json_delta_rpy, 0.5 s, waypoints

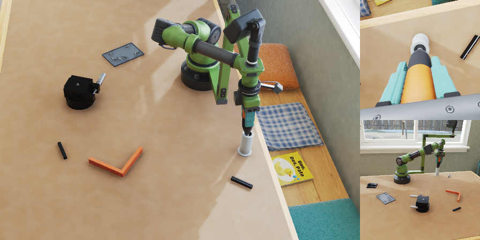R -72 409 164, -10 0 -100, 0 100 0, 36. Camera 364 1585 1354, -13 -70 -70, -99 14 4

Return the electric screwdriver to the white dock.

{"arm": {"position": {"x": -10.7, "y": 0.4, "z": -5.4}, "rotation": {"roll": 0.1, "pitch": -5.3, "yaw": 0.0}, "grip": 0.27}}
